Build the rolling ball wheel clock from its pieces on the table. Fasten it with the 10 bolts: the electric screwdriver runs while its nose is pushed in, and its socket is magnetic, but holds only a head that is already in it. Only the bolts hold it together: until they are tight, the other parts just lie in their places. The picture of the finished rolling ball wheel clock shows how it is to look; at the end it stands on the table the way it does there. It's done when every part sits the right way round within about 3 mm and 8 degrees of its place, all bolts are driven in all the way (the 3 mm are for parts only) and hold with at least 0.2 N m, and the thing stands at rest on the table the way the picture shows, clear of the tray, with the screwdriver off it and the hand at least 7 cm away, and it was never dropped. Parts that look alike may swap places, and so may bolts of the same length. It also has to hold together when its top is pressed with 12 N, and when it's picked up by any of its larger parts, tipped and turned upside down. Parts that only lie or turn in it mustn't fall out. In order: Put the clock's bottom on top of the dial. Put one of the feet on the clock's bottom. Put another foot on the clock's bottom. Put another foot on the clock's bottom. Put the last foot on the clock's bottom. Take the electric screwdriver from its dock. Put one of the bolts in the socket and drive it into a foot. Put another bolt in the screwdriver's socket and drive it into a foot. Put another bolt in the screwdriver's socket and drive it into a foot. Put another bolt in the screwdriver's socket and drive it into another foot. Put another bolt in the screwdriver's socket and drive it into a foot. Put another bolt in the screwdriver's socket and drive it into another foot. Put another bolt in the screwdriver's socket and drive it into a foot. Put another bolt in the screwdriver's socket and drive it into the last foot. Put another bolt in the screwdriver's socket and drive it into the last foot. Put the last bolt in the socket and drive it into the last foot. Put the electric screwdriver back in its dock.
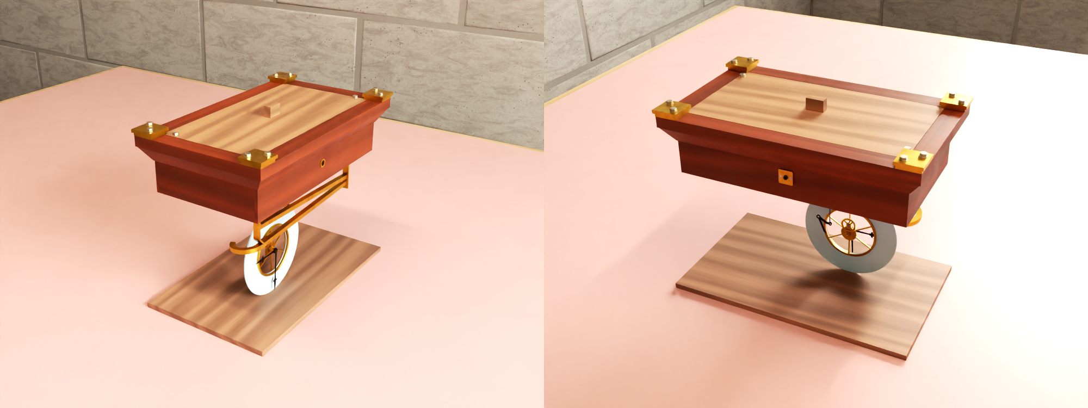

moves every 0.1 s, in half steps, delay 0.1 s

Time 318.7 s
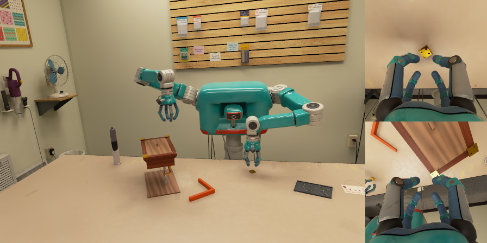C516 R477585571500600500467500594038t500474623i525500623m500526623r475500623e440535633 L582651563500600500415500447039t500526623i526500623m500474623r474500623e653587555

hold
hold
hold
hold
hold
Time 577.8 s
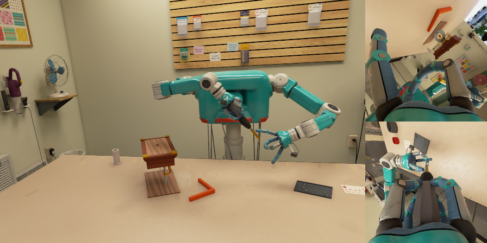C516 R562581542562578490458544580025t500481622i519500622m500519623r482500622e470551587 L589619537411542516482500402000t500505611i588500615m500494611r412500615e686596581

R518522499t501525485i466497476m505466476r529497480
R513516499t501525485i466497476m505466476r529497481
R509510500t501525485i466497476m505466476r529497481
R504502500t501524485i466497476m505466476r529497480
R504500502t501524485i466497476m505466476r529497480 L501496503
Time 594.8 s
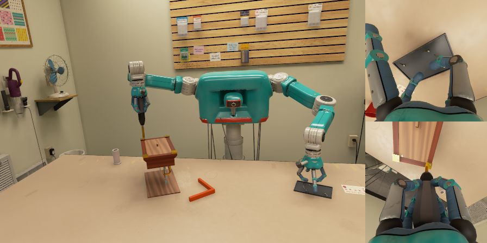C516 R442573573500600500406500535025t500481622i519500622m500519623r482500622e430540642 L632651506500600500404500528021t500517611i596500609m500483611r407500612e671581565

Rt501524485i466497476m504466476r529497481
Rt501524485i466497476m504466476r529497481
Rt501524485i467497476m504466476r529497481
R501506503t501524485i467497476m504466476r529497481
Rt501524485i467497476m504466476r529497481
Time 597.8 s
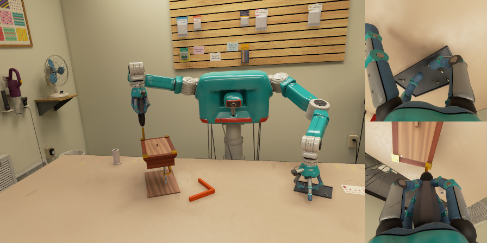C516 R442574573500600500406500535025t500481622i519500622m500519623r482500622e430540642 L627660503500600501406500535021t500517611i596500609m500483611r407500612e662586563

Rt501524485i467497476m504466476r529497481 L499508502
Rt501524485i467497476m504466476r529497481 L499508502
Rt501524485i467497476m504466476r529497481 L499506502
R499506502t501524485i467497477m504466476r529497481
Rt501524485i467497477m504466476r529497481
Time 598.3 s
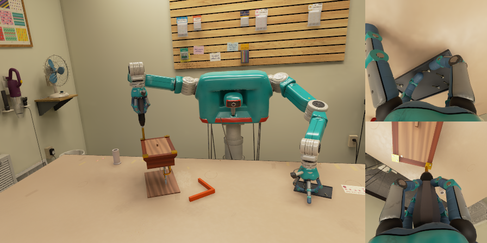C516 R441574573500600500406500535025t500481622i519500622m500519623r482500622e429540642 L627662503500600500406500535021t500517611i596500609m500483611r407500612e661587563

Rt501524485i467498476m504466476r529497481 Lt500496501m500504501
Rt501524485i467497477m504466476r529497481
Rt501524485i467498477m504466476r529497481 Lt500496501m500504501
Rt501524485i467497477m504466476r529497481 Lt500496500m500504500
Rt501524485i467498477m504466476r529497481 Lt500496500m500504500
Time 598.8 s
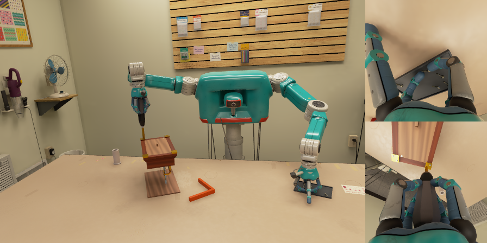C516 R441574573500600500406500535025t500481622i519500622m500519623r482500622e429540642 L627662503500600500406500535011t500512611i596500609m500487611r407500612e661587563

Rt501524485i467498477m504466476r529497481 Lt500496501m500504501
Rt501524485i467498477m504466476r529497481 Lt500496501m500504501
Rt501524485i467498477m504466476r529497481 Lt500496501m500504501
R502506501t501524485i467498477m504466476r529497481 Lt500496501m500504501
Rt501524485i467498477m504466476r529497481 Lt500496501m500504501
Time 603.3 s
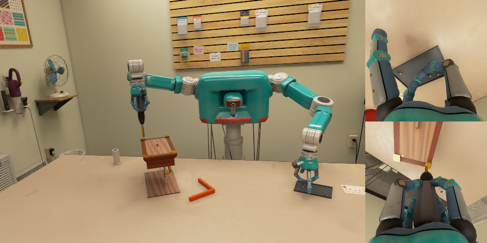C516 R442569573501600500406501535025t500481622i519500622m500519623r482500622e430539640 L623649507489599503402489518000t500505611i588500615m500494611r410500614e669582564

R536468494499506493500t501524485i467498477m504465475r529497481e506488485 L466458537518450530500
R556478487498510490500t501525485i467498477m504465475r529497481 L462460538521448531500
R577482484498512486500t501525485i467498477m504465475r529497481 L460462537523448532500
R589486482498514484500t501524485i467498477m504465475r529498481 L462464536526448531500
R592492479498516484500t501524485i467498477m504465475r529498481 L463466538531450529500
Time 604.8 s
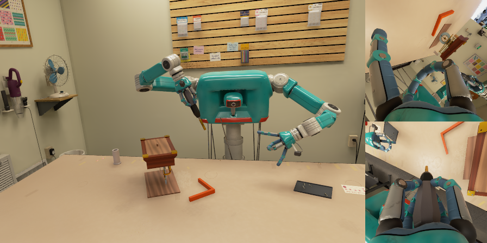C516 R512564555543590493436536568025t500481622i519500622m500519623r482500622e444542609 L591620536413547516479494402000t500505611i588500615m500494611r410500614e686596581

R594490476504514482500t501524485i467498477m504465475r529498481 L488490512514492508500
R590492474504514482500t501525485i467498477m504465475r529498481 L495492507
R588496473504514480500t501525485i467498477m504465475r529498481
R586500474504512482500t501524485i467498477m504465475r529498481
R581504475503510484500t501524485i467498477m504465475r529498481e540506465 L501498503500500500500
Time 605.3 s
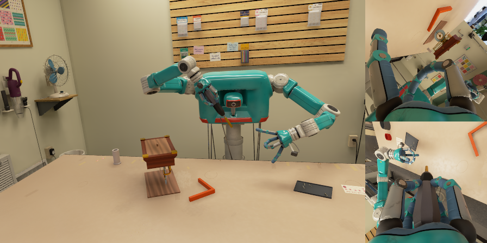C516 R538564547557582490452542577025t500481622i519500622m500519623r482500622e456544597 L589619537411542516483500402000t500504611i588500615m500494611r410500614e686597582

R572514480503508488500t501524485i467498477m504465475r529498481
R564528484501506492500t501525485i467498477m504465475r529498481
R555544489t501525485i467498477m504465475r529498481
R547546492t501524485i467498477m504465475r529498481
R538540497499500497500t501524485i467498477m504465475r529498481
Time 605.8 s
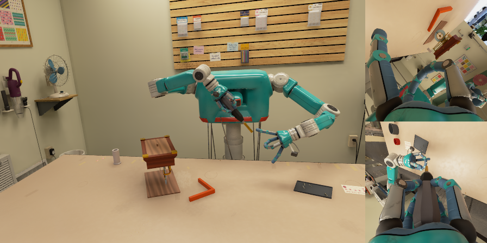C516 R555573543561578489458544580025t500481622i519500622m500519623r482500622e466549590 L589619537411542516483500402000t500504611i588500615m500494611r410500614e686597583

R528530501t501524485i467498477m504465475r529498481
R519518502t501525485i467498477m504465475r529498481
R511508500t501525485i467498477m504465475r529498481
Rt501525485i467498477m504465475r529498481
Rt501524485i467498477m504465475r529498481
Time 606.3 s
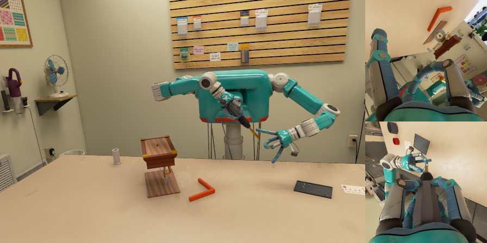C516 R560579542562578489459544580025t500481622i519500622m500519623r482500622e468552588 L589619537411542516483500402000t500504611i588500615m500494611r410500614e686597583

Rt501524485i467498477m504465475r529498481
Rt501525485i467498477m504465475r529498481
Rt501525485i467498477m504465475r529498481
Rt501525485i467498477m504465475r529498481
Rt501524485i467498477m504465475r529498481
Rt501524485i467498477m504465475r529498481
Rt501525485i467498477m504465475r529498481
Rt501525485i467498477m504465475r529498481
Rt501525485i467498477m504465475r529498481
Rt501524485i467498477m504465475r529498481
Rt501524485i467498477m504465475r529498481
Rt501525485i467498477m504465475r529498481
Rt501525485i467498477m504465475r529498481
R501498503t501525485i467498477m504465475r529498481
R507506503t501524485i467498477m504465475r529498481
R514512504t501524485i467498477m504465474r529498481
R519516502t501525485i467498477m504465474r529498481
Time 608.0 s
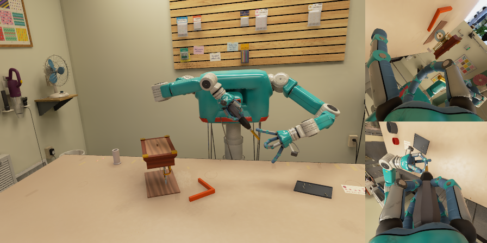C516 R562581543562578489458544580025t500481622i519500622m500519623r482500622e469553588 L589619537411542516483500402000t500504611i588500615m500494611r410500614e686597583

R522518501t501525485i467498477m504465475r529498481
R517514501t501524485i467498477m504465475r529498481
R513508501t501524485i467498477m504465474r529498481
R506504501t501525485i467498477m504465474r529498481 L501494503
R504502502t501525484i467498477m504465474r529498481
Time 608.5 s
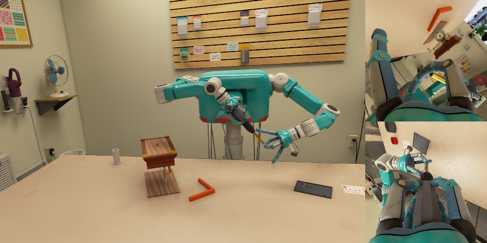C516 R566586542562578489459544580025t500481622i519500622m500519623r482500622e472555586 L589619537411542516483500402000t500504611i588500615m500494611r410500614e686597583

R503498503t501525485i467498477m504465474r529498481
R503498503t501524485i467498477m504465474r529498481
R502496501t501524485i467498477m504465474r529498481
R500496500t501524485i467498477m504465474r529498481
R501496503t501525484i467498477m504465474r529498481
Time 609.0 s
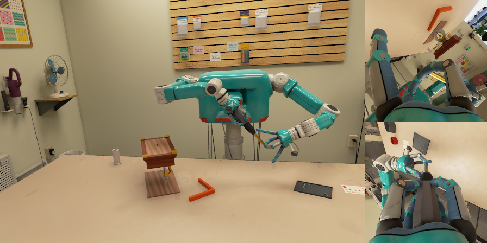C516 R566587542562578489458544579025t500481622i519500622m500519623r482500622e473556586 L589619537411542516483500402000t500504611i588500615m500494611r410500614e686597583

R502496505t501525484i467498477m504465474r529498481 L499496502
R501496503t501524485i467498477m504465474r529498481
R500498500t501524485i467498477m504465474r529498481
R500500500t501524485i467498477m504465474r529498481
Rt501525484i467498477m504465474r529498480
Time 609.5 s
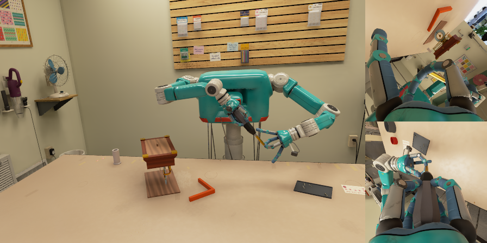C516 R566588542562578489458544579025t500481622i519500622m500519623r482500622e473556586 L589619537411542516483500402000t500505611i588500615m500494611r410500614e686597583

R501498503t501525485i467498478m504465475r529498481
R501500503495494502500t501524485i467498477m504465474r529498481
R499498502476470505500t501524485i467498477m504465474r529498481
R499496502462452507500t501524485i467498477m504465474r529498481
R501496503469462506500t501524485i467498477m504465474r529498481
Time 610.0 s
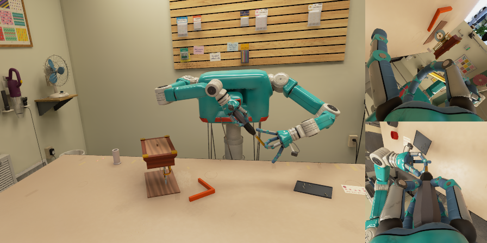C516 R566588542562578490443554562025t500481622i519500622m500519623r482500622e473557586 L589619537411542516483500402000t500505611i588500615m500494611r410500614e686597583

R504498502479472504500t501525485i467498477m504465474r529498481
R501496503471462507500t501525485i467498477m504465474r529498481
R501496503461450509500t501524485i467498477m504465474r529498481
R503496503469460506500t501524485i467498477m504465474r529498481 Lm500503497
R504498502479472504500t501524485i467498477m504465474r529498481
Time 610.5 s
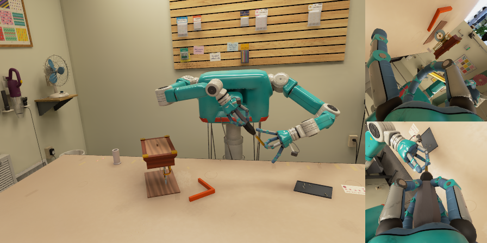C516 R566588542561578490424562521025t500481622i519500622m500519623r482500622e474558586 L589619537411542516483500402000t500505611i588500615m500494611r410500614e686597583

R504496502470462504500t501524485i467498477m504465474r529498481
R502496501462450507500t501524485i467498477m504465474r529498481
R504498502469460506500t501525484i467498477m504465474r529498481 Lt500499499
R504500502481476505500t501525485i467498477m504465474r529498481
R504500502486482502500t501524485i467498477m504465474r529498481
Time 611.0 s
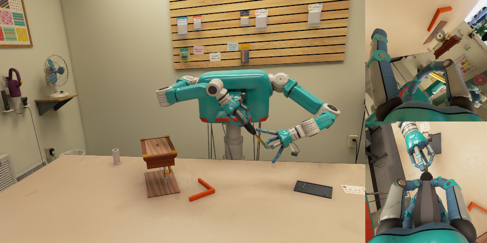C516 R567588541561579490422558478025t500481622i519500622m500519623r482500622e474559585 L590619537411542516483500402000t500505611i588500615m500493611r410500614e686597583

R502498501486482502500t501524485i467498478m504464474r529498481
R498496504t501524485i467498478m504464474r529498481 Lm500503498
R496492505497498501500t501524485i467498478m504465474r529498481
R492488503t501524485i467498477m504465474r529498481
R493484501t501524485i467498477m504464474r529498481
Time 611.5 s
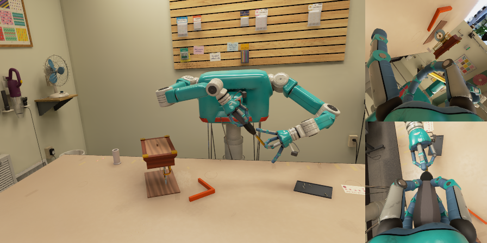C516 R566587542561579490423555468025t500481622i519500622m500519623r482500622e474559585 L589618537411542516483500402000t500505611i588500615m500494611r410500614e686597582

R490480502t501525485i467498478m504464474r529498481
R489478504t501525485i467498478m504464474r529498481
R489480504t501524485i467498477m504464474r529498481 Lm500503499
R491484505t501524485i467498477m504464474r529498481 L501500503
R494488504t501524485i467498477m504464474r529498481 Lt500498498
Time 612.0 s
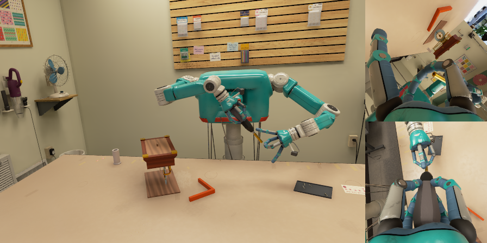C516 R563583542561579490423555468025t500481622i519500622m500519623r482500622e472557586 L589619537411542516483500402000t500505611i588500615m500494611r410500614e686597582

Rt501525485i467498478m504464474r529498481
Rt501525485i467498478m504464474r529498481
Rt501524485i467498478m504464474r529498481
Rt501524485i467498478m504464474r529498481
Rt501524485i467498477m504464474r529498481
Rt501525485i467498478m504464474r529498481
Rt501525485i467498478m504464474r529498481
Rt501524485i467498478m504464474r529498481
Rt501524485i467498478m504464474r529498481
Rt501524485i467498477m504464474r529498481
Rt501525485i467498478m504464474r529498481
R498492504t501525485i468498478m504464474r529498481 L504496502
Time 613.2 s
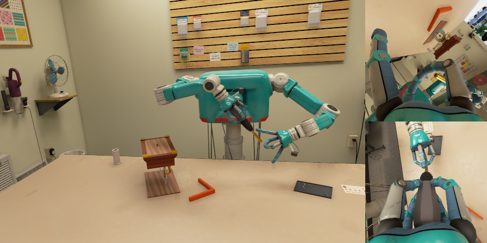C516 R563583542561579490423555468025t500481622i519500622m500519623r482500622e472557586 L589619537411542516483500402000t500505611i588500615m500494611r410500614e686597583

R491484505t501524485i468498478m504464474r530498481 L509498500
R482472507t501524485i467498478m504464474r530498481 L519500497498500499500
R474460508t501524485i467498478m504464474r529498481 L528502495497500497500
R467450510t501525485i468498478m504464474r530498481 L540508489495502491500
R460442511t501525485i468498478m504464474r530498481 L550516481491504485500
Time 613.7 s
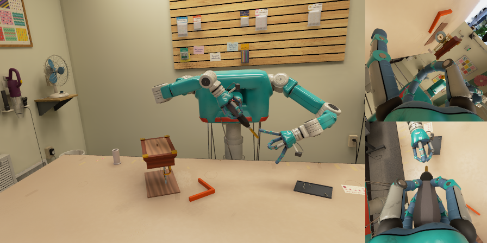C516 R557576543561579490423555468025t500481622i519500622m500519623r482500622e468553588 L596620536412546515482498402000t500505611i588500615m500494611r410500614e688595584

R454436510t501524485i468498478m504464474r530498481 L555526470485508476500
R451432511t501524485i468498478m504464474r530498481 L557534464480510465500
R454434510t501524485i468498478m503464474r530498481 L557538460478512460500
R461442509t501525485i468498478m503464474r530498481 L556540457477512457500
R471454507t501525485i468498478m503464474r530498481 L558542453477514457500
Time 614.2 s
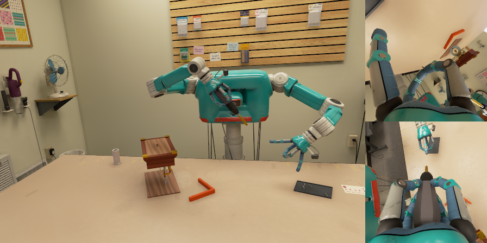C516 R545560545561579490423555468025t500481622i519500622m500519623r482500622e461546593 L612632525433573512471489405000t500505611i588500615m500494611r410500614e688587578

R481466505t501524485i468498478m503464474r530498481 L560544452478516455500
R490480502t501524485i468498478m503464474r530498481 L560546454481516454500
Rt501524485i468498478m503464474r530498481 L561544457483518455500t500499500
Rt501525485i468498478m503464474r530498481 L556546461483518455500
Rt501525485i468498478m503464474r530498481 L547552468484518456500
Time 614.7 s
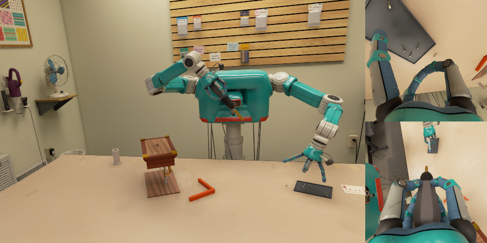C516 R542556545561579490423555468025t500481622i519500622m500519623r482500622e460544594 L630646512472596505451490414000t500504611i588500615m500495611r410500614e681582571

Rt501524485i468498478m503464474r530498481 L535552476487518459500
Rt501524485i468498477m503464473r530498480 L520548485490514467500
Rt501524485i468498478m503464474r530498481 L510540493493510477500
Rt501525485i468498478m503464474r530498481 L503530499496506485500
Rt501525485i468498478m503464474r530498481 L501518503
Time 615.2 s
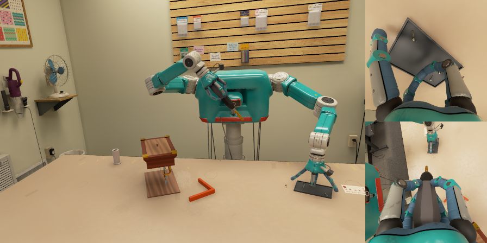C516 R542556545561579490423555468025t500481622i519500622m500519623r482500622e460544594 L636659508499600500439499421000t500504611i588500615m500495611r410500614e673584567

Rt501524485i468498478m503464474r530498480 L499510502499500497500
Rt501524485i468498478m503464474r530498480 L501504503
Rt501524485i468498478m503464474r530498480
Rt501525485i468498478m503464474r530498481
Rt501525485i468498478m503464474r530498481
Rt501524485i468498478m503464474r530498480
Rt501524485i468498478m503464474r530498480
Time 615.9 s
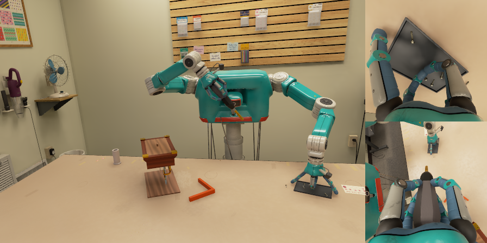C516 R542556545561579490423555468025t500481622i519500622m500519623r482500622e461544594 L636660508500600500439500421000t500504611i588500615m500495611r410500614e672585567

Rt501524485i468498478m503464474r530498480
Rt501525485i468498478m503464474r530498480 Li501500500m500501499r498500498
Rt501525485i468498478m503464474r530498480 Lt500503500i504500497m500498500r497500497
Rt501524485i468498478m503464474r530498480 Lt500507500i507500495m500494500
Rt501524485i468498478m503464474r530498480 Lt500508500m500493500
Rt501524485i468498478m503464474r530498480 Li506500494
Rt501525485i468498478m503464474r530498480 Li503500497
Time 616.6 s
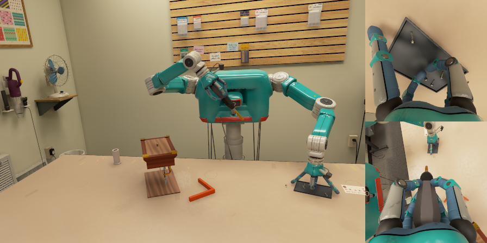C516 R542556545561579490423555468025t500481622i519500622m500519623r482500622e461544594 L636660508500600500439500421009t500511611i594500611m500489611r411500614e672585567

Rt501525485i468498478m503464474r530498480 Li503500497
Rt501524485i468498478m503464474r530498480
Rt501524485i468498478m503464474r530498480
Rt501524485i468498478m503464474r530498480
Rt501525485i468498478m503464474r530498480 L499494502
Rt501525485i468498478m503464474r530498480 L500492504
Rt501524485i468498478m503464474r530498480 L501482507
Rt501524485i468499478m503464473r530498480 L501472513
